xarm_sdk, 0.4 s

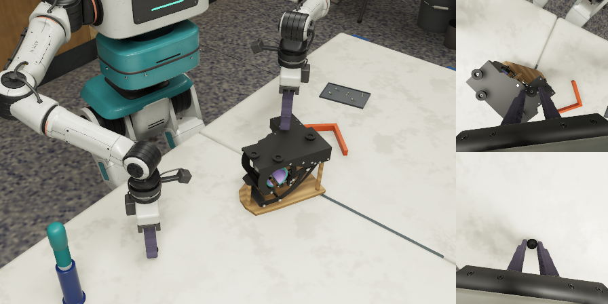R 520 -329 20, 0 0 -100, 87 -50 0, 28. L 500 104 172, 0 0 -100, -68 73 0, 37. Base. Camera 1258 -737 971, -59 51 -63, 64 77 2
right.set_servo_cartesian([520.0, -328.8, 20.1, -179.8, 0.2, 60.2])
right.set_gripper_position(185)
left.set_servo_cartesian([499.8, 104.2, 172.2, 179.9, -0.2, -136.9])
left.set_gripper_position(246)
base.move(0.0, 0.0, 0.0)

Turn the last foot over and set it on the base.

right.set_servo_cartesian([507.8, -300.9, 64.7, -175.8, -7.0, 60.0])
right.set_gripper_position(165)
left.set_servo_cartesian([488.4, 97.6, 198.5, 186.9, -5.6, -138.4])
left.set_gripper_position(282)
base.move(-0.1, -0.1, 0.0)
